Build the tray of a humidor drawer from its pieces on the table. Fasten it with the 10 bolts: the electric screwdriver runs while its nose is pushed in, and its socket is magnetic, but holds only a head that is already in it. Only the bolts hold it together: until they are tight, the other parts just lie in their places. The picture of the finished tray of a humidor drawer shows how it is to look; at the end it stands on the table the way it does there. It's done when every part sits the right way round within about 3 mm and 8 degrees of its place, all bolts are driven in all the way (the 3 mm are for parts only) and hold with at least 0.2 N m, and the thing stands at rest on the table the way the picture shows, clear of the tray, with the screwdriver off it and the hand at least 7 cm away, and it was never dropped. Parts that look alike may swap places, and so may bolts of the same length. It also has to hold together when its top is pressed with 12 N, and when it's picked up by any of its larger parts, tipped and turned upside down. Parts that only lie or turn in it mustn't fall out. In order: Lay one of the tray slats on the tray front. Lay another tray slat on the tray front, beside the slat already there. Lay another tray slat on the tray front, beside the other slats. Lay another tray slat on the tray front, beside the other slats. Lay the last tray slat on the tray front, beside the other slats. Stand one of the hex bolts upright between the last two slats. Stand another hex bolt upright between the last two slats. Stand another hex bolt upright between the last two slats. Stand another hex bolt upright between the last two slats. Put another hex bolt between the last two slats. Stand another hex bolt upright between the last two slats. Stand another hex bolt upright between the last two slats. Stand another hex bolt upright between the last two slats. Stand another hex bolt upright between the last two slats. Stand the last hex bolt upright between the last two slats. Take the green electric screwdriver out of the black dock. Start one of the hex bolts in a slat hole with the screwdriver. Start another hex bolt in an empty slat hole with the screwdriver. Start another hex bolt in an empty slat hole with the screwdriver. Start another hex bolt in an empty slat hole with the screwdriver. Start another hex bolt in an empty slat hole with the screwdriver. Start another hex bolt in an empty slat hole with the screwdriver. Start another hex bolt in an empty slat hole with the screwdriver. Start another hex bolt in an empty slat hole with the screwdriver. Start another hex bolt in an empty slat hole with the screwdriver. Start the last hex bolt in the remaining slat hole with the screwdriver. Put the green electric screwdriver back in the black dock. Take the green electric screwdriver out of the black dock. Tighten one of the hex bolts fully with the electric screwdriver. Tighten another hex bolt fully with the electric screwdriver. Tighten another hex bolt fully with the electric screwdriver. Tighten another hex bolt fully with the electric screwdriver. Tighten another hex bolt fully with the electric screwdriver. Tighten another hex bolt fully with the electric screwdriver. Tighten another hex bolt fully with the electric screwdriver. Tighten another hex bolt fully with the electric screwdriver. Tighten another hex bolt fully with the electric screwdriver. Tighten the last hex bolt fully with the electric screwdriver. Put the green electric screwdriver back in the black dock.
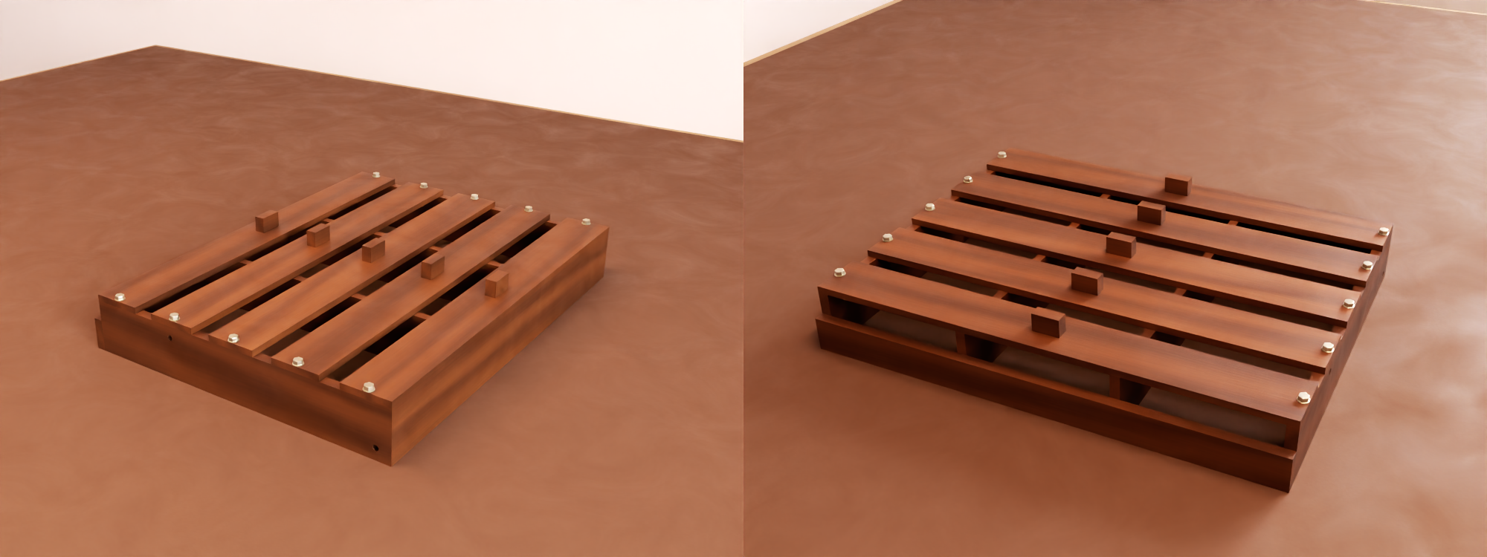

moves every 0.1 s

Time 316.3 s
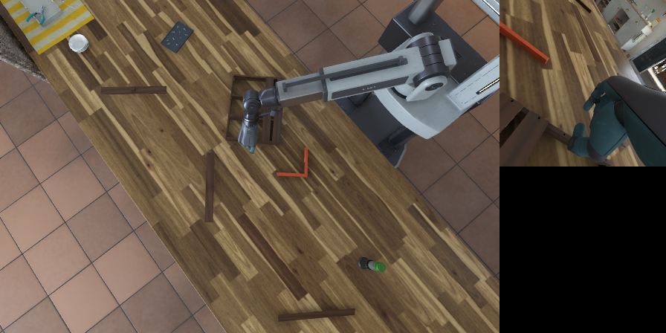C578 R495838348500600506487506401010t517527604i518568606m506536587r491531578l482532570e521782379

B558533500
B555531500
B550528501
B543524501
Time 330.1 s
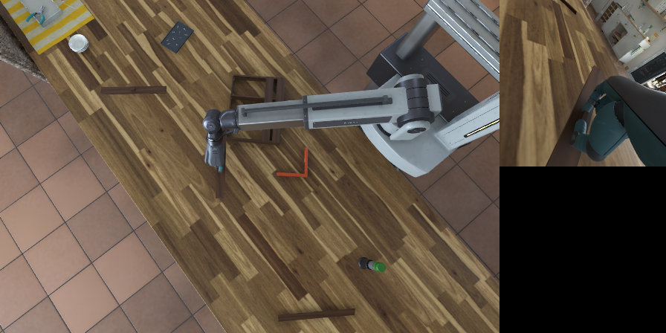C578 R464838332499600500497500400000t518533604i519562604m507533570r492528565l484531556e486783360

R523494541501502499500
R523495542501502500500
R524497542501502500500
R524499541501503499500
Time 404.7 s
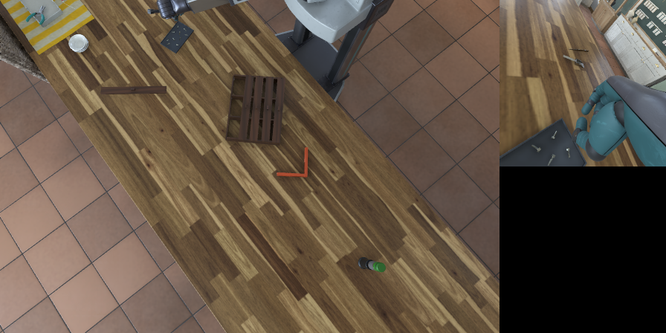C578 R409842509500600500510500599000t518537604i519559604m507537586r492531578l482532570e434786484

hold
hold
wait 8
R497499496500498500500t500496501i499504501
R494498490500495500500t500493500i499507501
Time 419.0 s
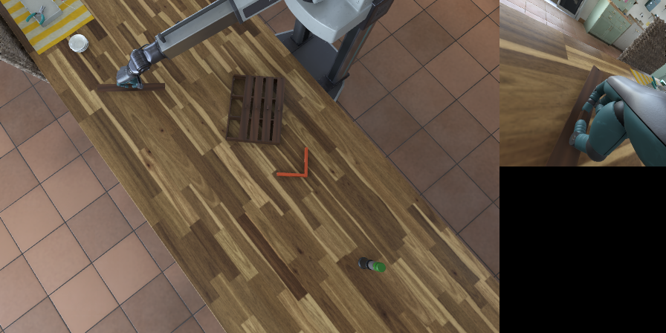C578 R357849422500600500400500499000t518533604i519561605m507532570r492528564l483531557e407794436

B487476500
B482466500
B478459499
B475456499
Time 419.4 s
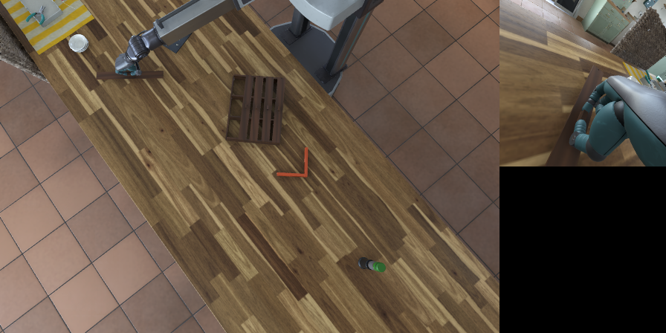C578 R353849440500600500400500499000t518533604i519561605m507532570r492528564l483531557e404794451

B475455500
B477457500
B481464499
B486474500
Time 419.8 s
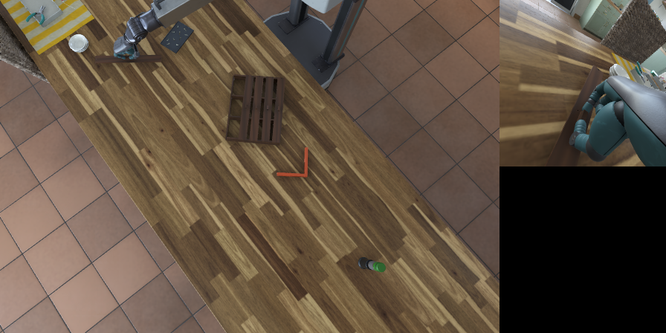C578 R350849459500600499400500499000t518533604i519561605m507532570r492528564l483531557e401794471

B491485500
hold
hold
hold
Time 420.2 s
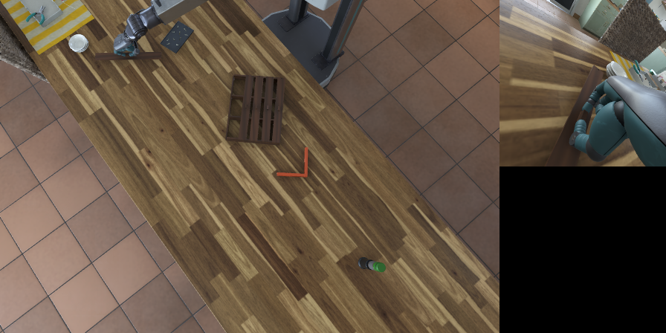C578 R350849461500600500400500499000t518533604i519561605m507532570r492528564l483531557e400794475

hold
hold
hold
hold
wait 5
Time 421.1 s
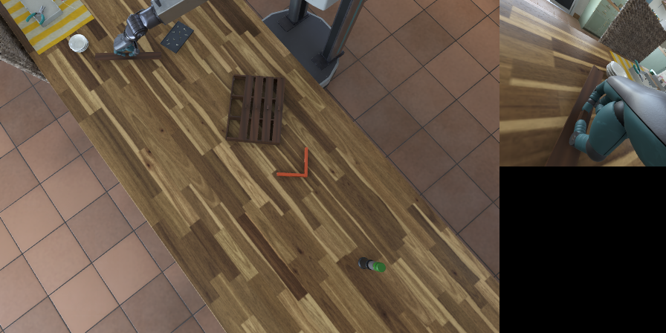C578 R350849461500600500400500499000t518533604i519561605m507532570r492528564l483531557e400794475

R501500499
R506498497
R512497494
R520495490500498500500
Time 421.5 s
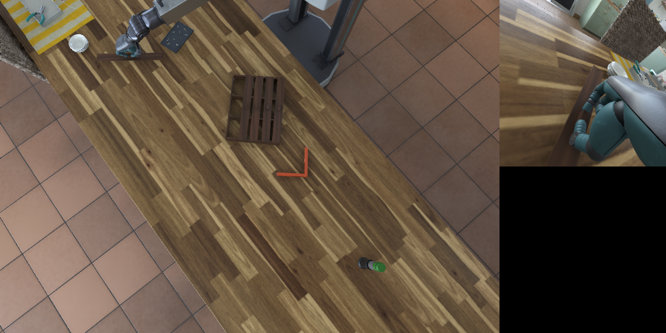C578 R354848460500600500400500499000t518533604i519561605m507532570r492528564l483531557e403793474

R527493486500497500500
R535492482500495500500
R541492480500493499500
R543492478500490499500
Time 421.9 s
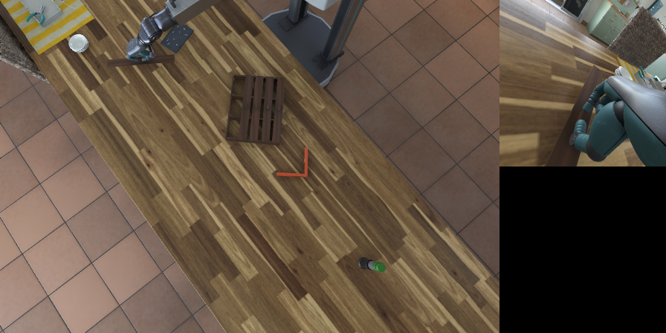C578 R370845452500600500400500490000t518533604i519561605m507532570r492528564l483531557e416790470

R543492477500488499500
R542491477500486499500
R541491477499485499500
R541492477499483499500
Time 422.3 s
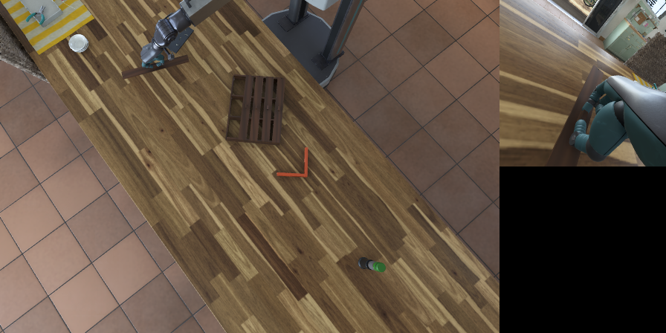C578 R388841442500600500405500470000t518533604i519561605m507532570r492528564l483531557e432787467

R541492479500482499500
R540493480500482499500
R539494481499482499500
R538495482499482499500
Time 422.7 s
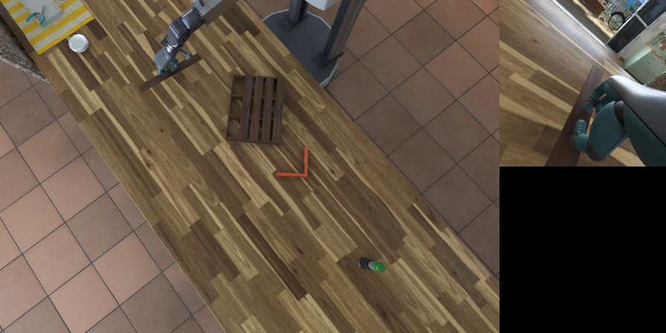C578 R405839434500600500416500446000t518533604i519561605m507532570r492528564l483531557e445784466

R536495482500482499500
R536496481500482499500
R535497481499482499500
R536497480499482498500
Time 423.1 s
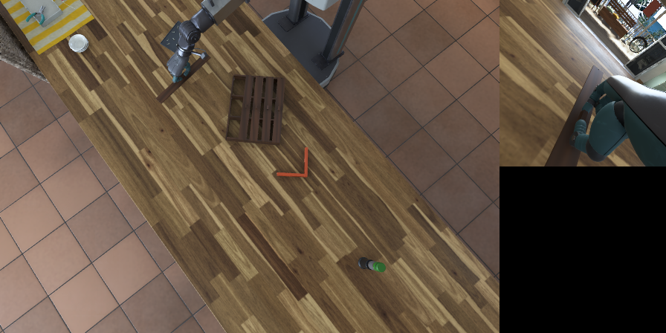C578 R421837426501600500433501426000t518533604i519561605m507532570r492528564l483531557e454782464

R536498480500482498500
R537498480500482499500
R539498480500482499500
R542499479500482499500
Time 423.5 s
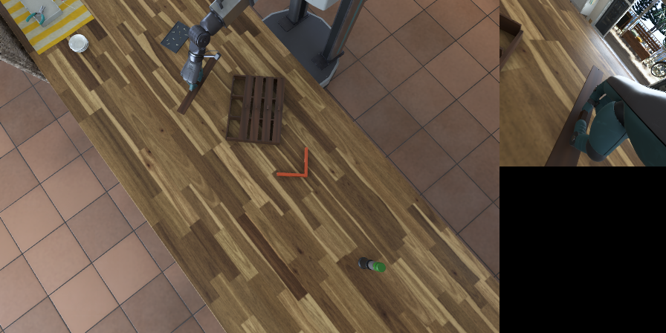C578 R438837417501600502454502411000t518533604i519561605m507532570r492528564l483531557e463781460

R542500478499482499500
R543500478499483498500
R543500478500485498500
R543501477500487499500
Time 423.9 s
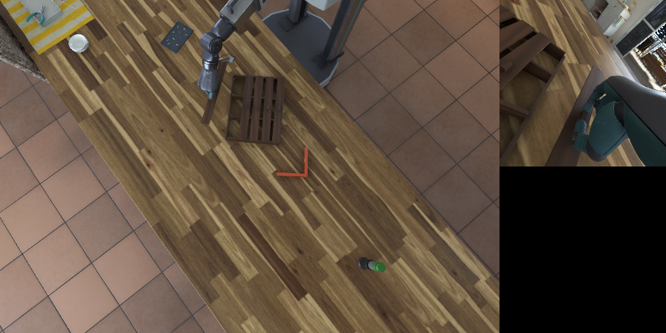C578 R457837408501600502475503403000t518533604i519561605m507532570r492528564l483531557e473781454

R543501477500489499500
R544502477500492499500
R541503479500494499500
R532508483499496499500
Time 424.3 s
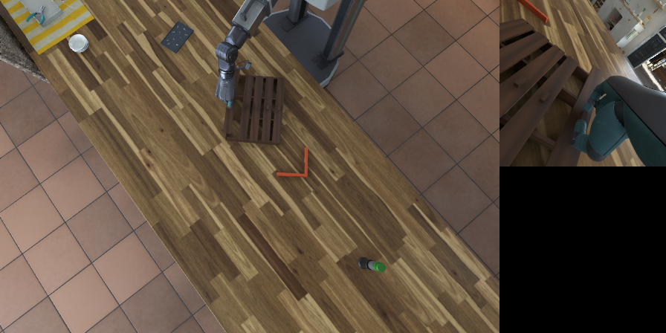C578 R475838399501600503487503401000t518533604i519561605m507532570r492528564l483531557e486781446

R522513488
R510515494
R502513499
hold
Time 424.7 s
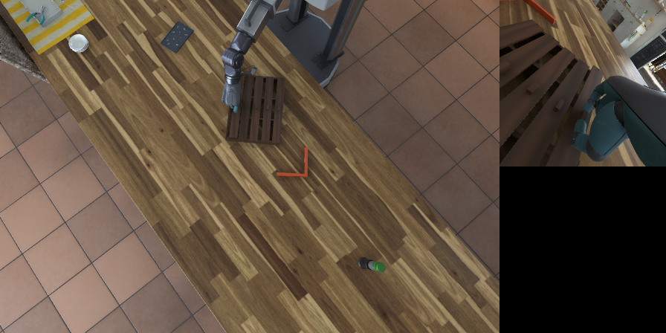C578 R479844397502600502487502401000t518533604i519561605m507532570r492528564l483531557e491786444

R499502500
hold
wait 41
R499501501
R498505501
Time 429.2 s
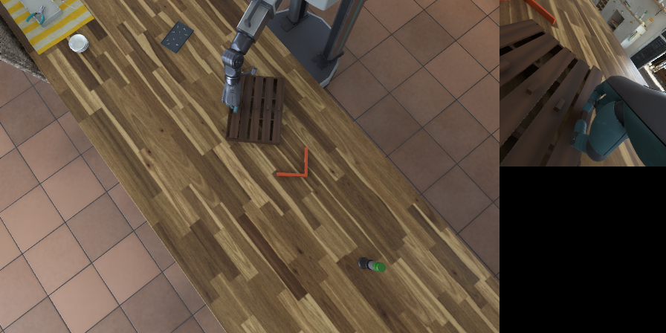C578 R479844397502600502487502401000t518533604i519561605m507532570r492528564l483531557e490787444

R497508501500500501500
R498506500
hold
R499501500
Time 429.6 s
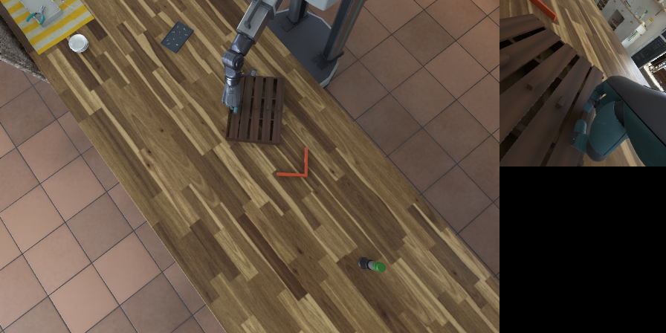C578 R479846397501600502487502401000t518533604i519561605m507532570r492528564l483531557e490789444

R499501500
R499501500
R499501501
R499501501
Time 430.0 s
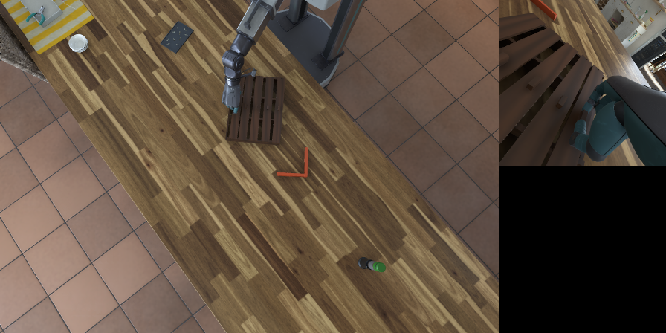C578 R479847397501600502487502401000t518533604i519561605m507532570r492528564l483531557e490790444

hold
hold
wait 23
Rt500502499i501497499
Rt500501500i500499500r500500499
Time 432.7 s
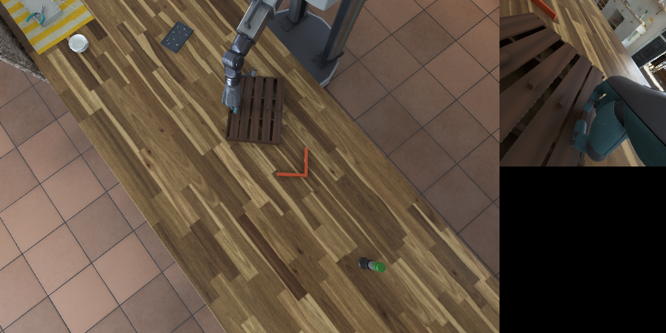C578 R479847397501600502487502401000t518533604i519561605m507532570r492528564l483531557e490790444

Rt500499500i500501500r499500500
Rr499500500
R499500500t500498500i500501500r501500500
Ri500501500r501500500
Rt500495500i499505501
hold
Rt500498499i499505500
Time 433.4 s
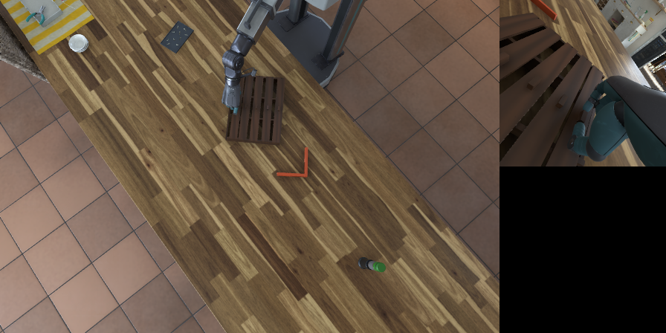C578 R479847397501600502487502401007t518528605i518566605m507532570r493528565l483531557e490790444

hold
R499500500t500498500i499506500m500501506r499500503l500500502
R499498500i499506500m500502509r499501506l499500509
R499494500t499498500m500502509l499500506
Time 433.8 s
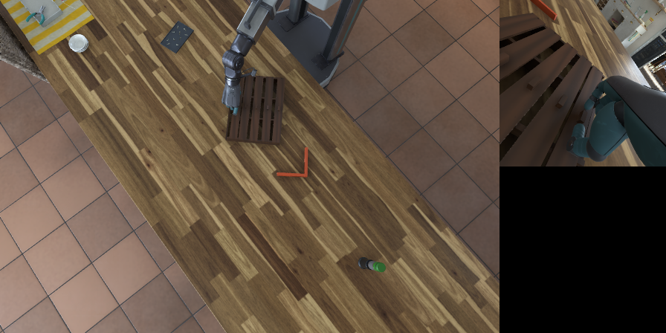C578 R479847396501600502487502401012t518526604i517572605m507533575r492528568l483531560e490789444

R499488500i500499500m499503509r499502508l499501509
R499483500t500502500i501496500m499502509r499502508l500502508
R499479500t500502500i500495500
R499483501t500503499i500499499r500501502l500501503
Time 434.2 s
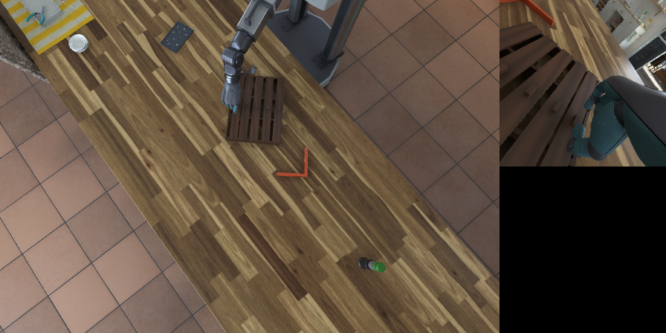C578 R479840396501600502487502401012t517526604i517570605m506536585r491531578l482532570e491784444

R499491500t500505498i500497498m500499497r500499497l501499498
R499498500i501497498m501498496r500499496l501499496
Rm501498496r500499496l502499496
Rt500502500i500498500m500498496r500499496l502499496
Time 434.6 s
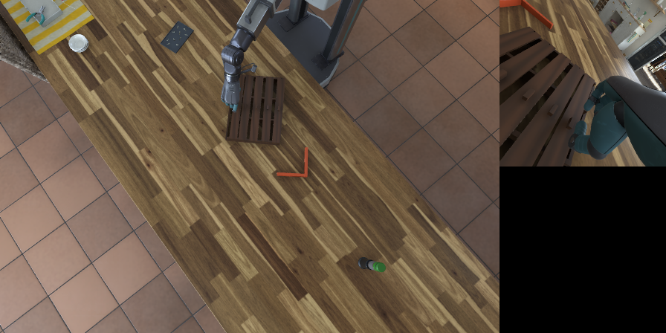C578 R479838396501600502487502401004t517531602i518567603m507534582r491530575l483531566e491782444

Rt500496502i499501502m500501503r500501503l499500502
Rm499503505r500501503l499502504
Rt500496501
Rr500501501l500501503
hold
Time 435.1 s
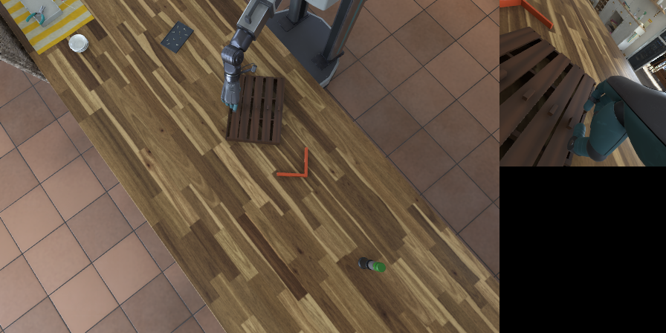C578 R479838396501600502487502401010t517527604i517568605m506536586r491532578l482532570e491782444

Rm500500501
Rl500500501
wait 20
R497499503t500503500i500497500
R494499507t500505500i501495499
R488497513501500499500i501495499
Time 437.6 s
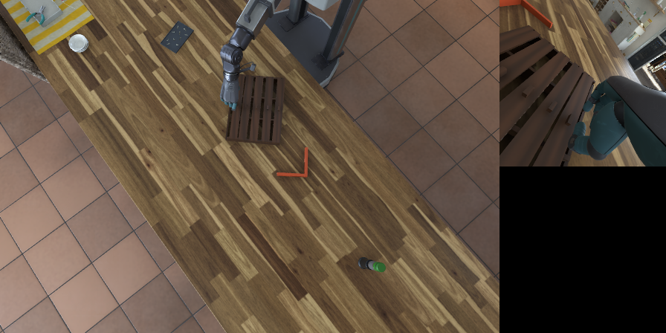C578 R477838398501600502487502401005t517531604i518565605m506536587r491532578l482532570e490782445

R481496519i501495499
R475494525501500499500
R470494531501500499500t500501500
R466494535502500499500t500502500
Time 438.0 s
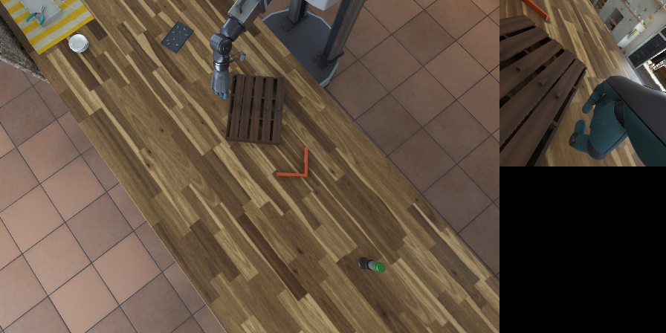C578 R467835410503600504487504401001t517533604i519561604m506536587r491532578l482532570e482780453

R465494537502500498500t500501500
R465494538t500501499i500496499m500500499r500499498l500500499
R465494538502500499500t501503498i501494498m500498496r500499496l501499496
R464495538503500499500t500500501i500501500m500501500r500499500l500500501
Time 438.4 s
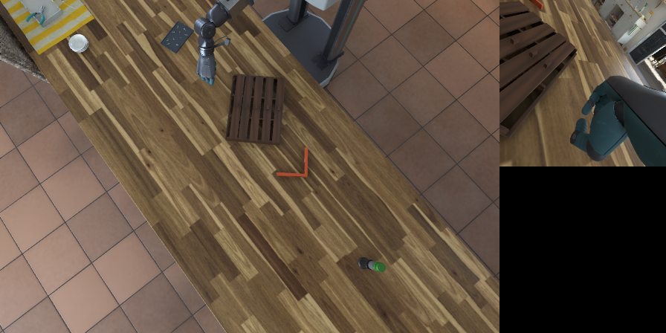C578 R452833426505600506487506401000t518535603i519557603m506535584r491531576l482532568e469777466

R463497537t500500501i500503501r500500501
R463498537502500499500i499503501m500501502
R464498539502500499500m500500501
R464499539502500499500
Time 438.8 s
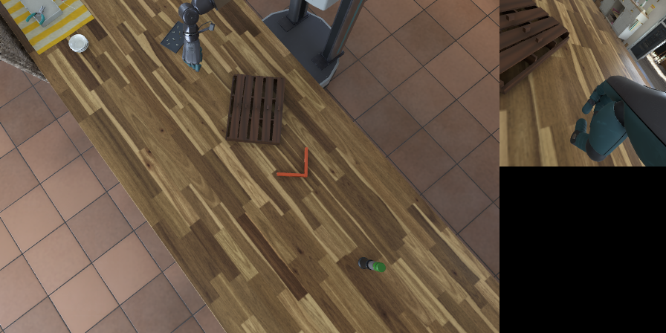C578 R437832442506600508488508401000t518535604i519560604m506536587r491531578l482532570e456776478

R465500538502500499500
R465501537503500498500
R465502538
R464503539502500499500
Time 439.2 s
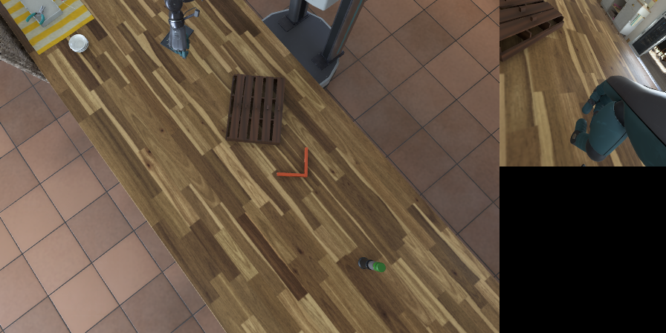C578 R422832458508599510488511401000t518535604i519560604m506536587r491531578l482532570e441776490

R465504538502500499500
R465505537503500499500
R464505537503500499500
R464505536502499499500
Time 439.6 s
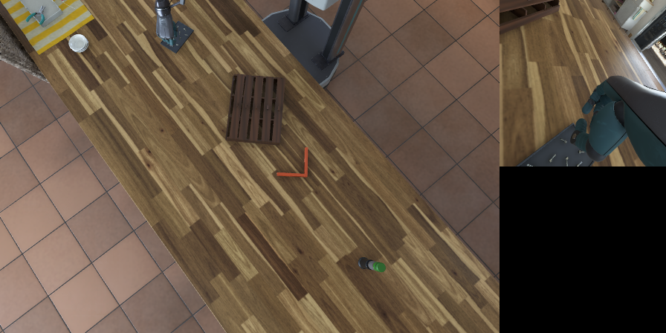C578 R407834475510599513488514402000t518535604i519560604m506536587r491531578l482532570e427777502

R465506535502499499500
R469506533502500499500
R474504529
R480503522502500499500
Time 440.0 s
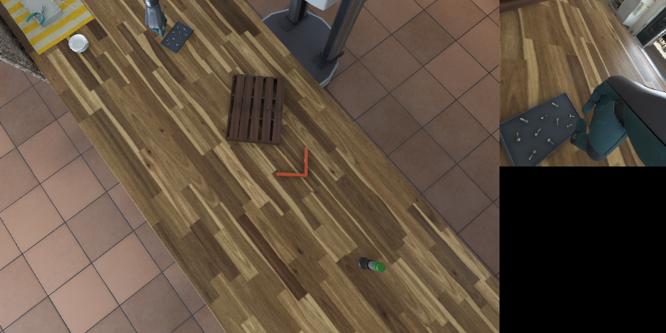C578 R395836488512598515489516402000t518535604i519560604m506536587r491531578l482532570e413779512

R485503515
R490502509
R496501504
hold
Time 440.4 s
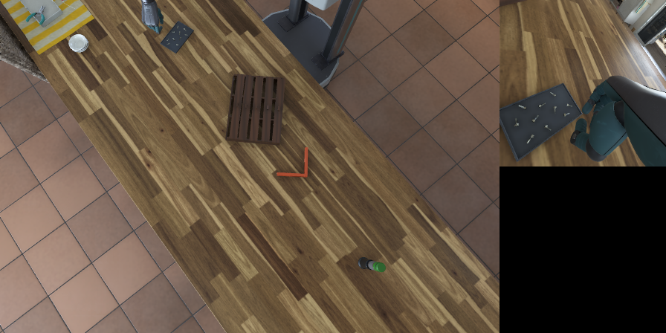C578 R392837491512598516489517402000t518535604i519560604m506536587r491531578l482532570e409780516

hold
hold
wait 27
R503503497500502500500
R506506493500503499500
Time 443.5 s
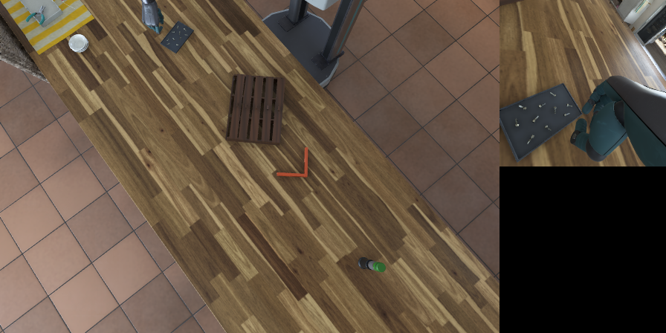C578 R392837491512598516488517402000t518535604i519560604m506536587r491531578l482532570e410780515

R511509489500505498500
R515513485499507498500
R518517482499508498500
R519521481499508498500
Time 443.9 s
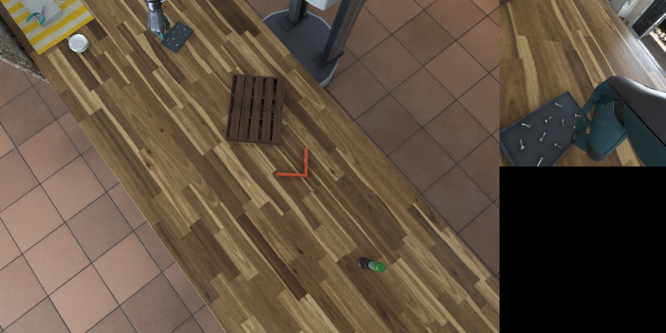C578 R398843485517598514479517404000t518535604i519560604m506536587r491531578l482532570e416785511

R515522484500507498500
R510522489500505498500
R504518495
R501513498
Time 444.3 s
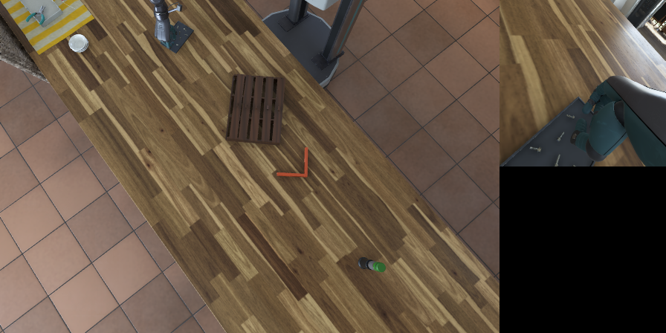C578 R403852480520597512473518405000t518535604i519560604m506536587r491531578l482532570e420792508

R500506500
hold
hold
R499500500
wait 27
R501501499
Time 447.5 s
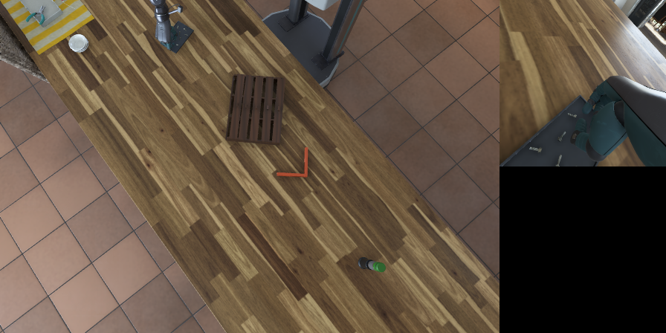C578 R403853480520597512473517405000t518535604i519560604m506536587r491531578l482532570e420794508

R504502498
R507504498
R508505498500501501500
R506507498
